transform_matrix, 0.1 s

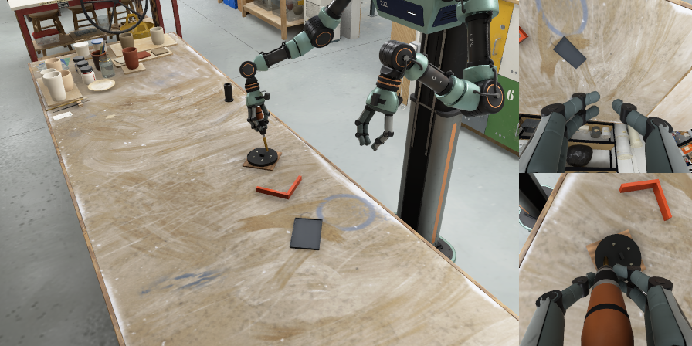R 489 -342 120, 1 43 -91, 91 38 19, 22, tips 0 -21 146, 12 18 146, -12 19 146. L 501 359 406, 36 10 -93, -18 98 4, 17, tips 0 18 146, 12 -16 146, -12 -16 146. Base. Camera 1248 1256 1108, -34 -75 -57, -89 45 -6
right matrix: -0.418 0.908 0.009 0.489 0.824 0.375 0.425 -0.342 0.383 0.186 -0.905 0.120; gripper: 0.022; thumb: 0.000 -0.021 0.146; index: 0.012 0.018 0.146; middle: -0.012 0.019 0.146
left matrix: -0.917 -0.183 0.356 0.501 -0.156 0.982 0.103 0.359 -0.368 0.039 -0.929 0.406; gripper: 0.017; thumb: 0.000 0.018 0.146; index: 0.012 -0.016 0.146; middle: -0.012 -0.016 0.146
base: 0.000 0.000 0.000

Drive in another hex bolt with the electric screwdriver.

right matrix: -0.419 0.908 0.011 0.489 0.825 0.376 0.423 -0.342 0.380 0.187 -0.906 0.123; gripper: 0.007; thumb: 0.000 0.006 0.134; index: 0.012 0.000 0.138; middle: -0.012 -0.003 0.137
left matrix: -0.917 -0.183 0.356 0.501 -0.156 0.982 0.102 0.360 -0.368 0.038 -0.929 0.406; index: 0.012 -0.015 0.146
